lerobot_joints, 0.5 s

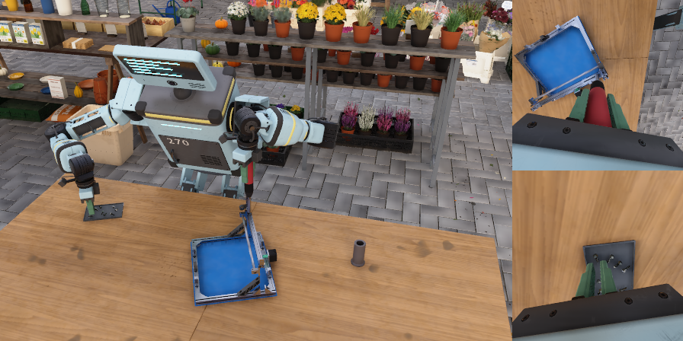R joints 79 62 -57 123 -108 96 113, 415 -304 36, -1 -1 -100, -85 -52 1, 12. L joints 138 69 -80 118 112 -111 129, 397 338 286, -4 -2 -100, -97 26 3, 31. Torso joints 360. Base. Camera 1747 778 1190, -81 -25 -53, -28 96 -2
{"right_j1.pos": 78.8, "right_j2.pos": 62.4, "right_j3.pos": -57.3, "right_j4.pos": 123.2, "right_j5.pos": -108.5, "right_j6.pos": 95.6, "right_j7.pos": 113.1, "right_grip.pos": 11, "left_j1.pos": 137.9, "left_j2.pos": 69.0, "left_j3.pos": -79.8, "left_j4.pos": 117.6, "left_j5.pos": 112.1, "left_j6.pos": -110.6, "left_j7.pos": 128.7, "left_grip.pos": 28, "t1.pos": 359.6, "forward.pos": 0.0, "left.pos": 0.0, "turn_left.pos": 0.0}

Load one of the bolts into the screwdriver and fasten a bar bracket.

{"right_j1.pos": 78.8, "right_j2.pos": 62.2, "right_j3.pos": -57.4, "right_j4.pos": 123.0, "right_j5.pos": -108.5, "right_j6.pos": 95.6, "right_j7.pos": 113.1, "right_grip.pos": 11, "left_j1.pos": 136.7, "left_j2.pos": 69.7, "left_j3.pos": -80.2, "left_j4.pos": 118.5, "left_j5.pos": 111.0, "left_j6.pos": -109.4, "left_j7.pos": 128.4, "left_grip.pos": 0, "t1.pos": 359.6, "forward.pos": 0.0, "left.pos": 0.0, "turn_left.pos": 0.0}
